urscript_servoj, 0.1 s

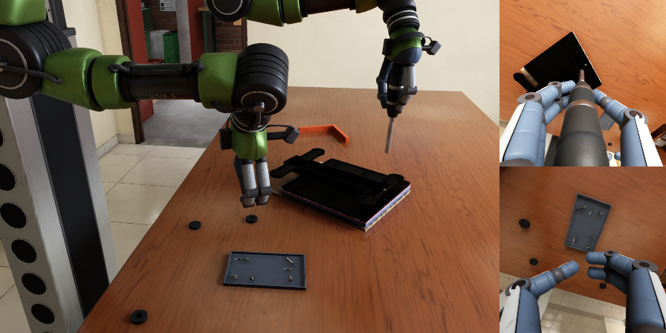R joints -5 -4 96 38 -108 71, 401 -133 153, 0 0 -100, 50 -86 0, 9, tips 0 -14 130, 12 13 131, -12 13 131. L joints 2 26 72 38 -83 115, 650 163 252, -3 -2 -100, 42 -91 1, 20, tips 0 19 145, 12 -19 145, -12 -17 145. Torso joints 798. Base. Camera 552 -743 511, -21 88 -42, 97 23 -2
servoj([-0.0824, -0.0699, 1.6781, 0.6555, -1.8794, 1.2437]) # right
rq_move(236) # right
set_thumb([0.000, -0.014, 0.130]) # right
set_index([0.012, 0.013, 0.131]) # right
set_middle([-0.012, 0.013, 0.131]) # right
servoj([0.0293, 0.4591, 1.2645, 0.6643, -1.4543, 2.0000]) # left
rq_move(215) # left
set_thumb([0.000, 0.019, 0.145]) # left
set_index([0.012, -0.019, 0.145]) # left
set_middle([-0.012, -0.017, 0.145]) # left
set_torso([0.798])
set_base([0.000, 0.000, 0.0000])

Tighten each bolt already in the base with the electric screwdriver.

servoj([-0.0892, -0.0718, 1.6819, 0.6548, -1.8763, 1.2501]) # right
set_thumb([0.000, -0.013, 0.130]) # right
set_index([0.012, 0.012, 0.131]) # right
set_middle([-0.012, 0.012, 0.131]) # right
servoj([0.0340, 0.4568, 1.2720, 0.6669, -1.4606, 1.9992]) # left
rq_move(245) # left
set_thumb([0.000, -0.013, 0.128]) # left
set_index([0.012, 0.006, 0.135]) # left
set_middle([-0.012, 0.007, 0.134]) # left
set_base([0.007, -0.027, 0.0273])
